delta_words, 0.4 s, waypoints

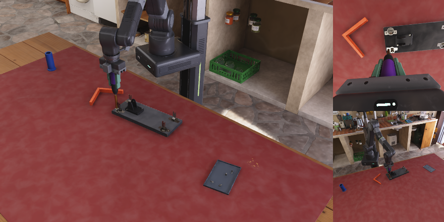R -231 819 1337, 0 100 -1, 83 0 -57, 30. Base. Camera 971, 0 59 81, 100 0 0

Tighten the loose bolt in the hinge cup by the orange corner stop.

R left 2 tipaway 0 close 30
